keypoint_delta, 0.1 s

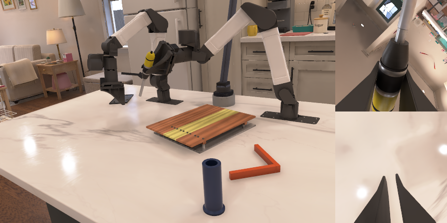R -232 350 1208, -3 97 -25, 27 -24 -93, 14. L -98 188 1060, -82 -4 -57, 46 55 -70, 31. Camera 411, -3 32 95, 100 10 0

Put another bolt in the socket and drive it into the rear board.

R490502539490500510490503509 L502499515508499493510501482
